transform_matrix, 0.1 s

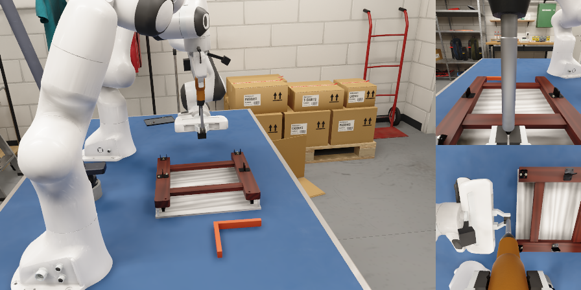R 400 169 319, 3 1 -100, 0 -100 -1, 35. L 400 178 138, -1 -100 0, -100 1 0, 2. Camera 319 -1138 618, 9 92 -38, 99 -11 -3
right matrix: 1.000 0.002 0.031 0.400 0.002 -1.000 0.013 0.169 0.031 -0.013 -0.999 0.319; gripper: 0.035
left matrix: 0.002 -1.000 -0.005 0.400 -0.003 0.005 -1.000 0.178 1.000 0.002 -0.003 0.138; gripper: 0.002

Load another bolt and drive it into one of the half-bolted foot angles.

right matrix: 0.999 0.000 0.033 0.401 -0.001 -1.000 0.010 0.169 0.033 -0.010 -0.999 0.316; gripper: 0.000
left matrix: 0.002 -1.000 -0.004 0.400 0.000 0.004 -1.000 0.178 1.000 0.002 0.000 0.139; gripper: 0.000
